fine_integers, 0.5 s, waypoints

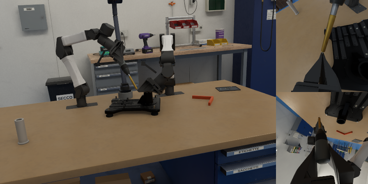R 287 -57 1044, 52 65 -56, -84 27 -48, 37. L 389 9 905, -9 -75 -66, -80 44 -40, 1. Camera 1686 -300 1251, -94 22 -26, 24 97 -6
28675,-5668,104376,-14785,15811,1623,3735,38882,924,90540,10921,-22675,9662,141

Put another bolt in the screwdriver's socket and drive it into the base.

28643,-5705,104462,-14791,15786,1614,2735,39050,1067,90437,10994,-22682,9646,1291
